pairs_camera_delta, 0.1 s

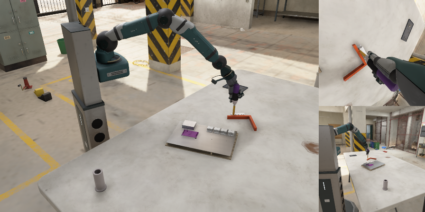R 450 -39 1440, 54 76 -35, 34 18 92, 0, tips 71 93 78, 22 52 87, 5 43 74. Base. Camera 815, -4 -88 -48

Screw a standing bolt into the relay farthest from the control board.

position x=+0 y=+4 z=+1 rotation rx=-0.2 ry=+0.0 rz=-0.1 thumb thumb_x=-7 thumb_y=+3 thumb_z=+1 index index_x=+0 index_y=-2 index_z=-5 middle middle_x=+0 middle_y=+1 middle_z=-6 | base forward=+0 left=+0 turn_left=+0.0
